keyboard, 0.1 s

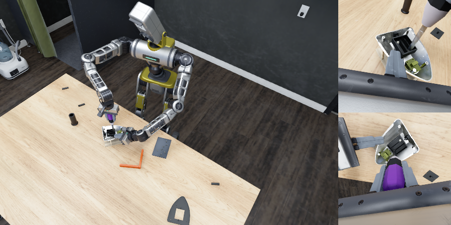R -297 1265 998, 1 100 0, -98 1 17, 32. L -268 1374 944, -82 49 30, 35 1 94, 0. Base. Camera 2222, 4 76 64, 100 -5 0

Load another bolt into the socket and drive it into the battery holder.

R> f1 x10 L> z3
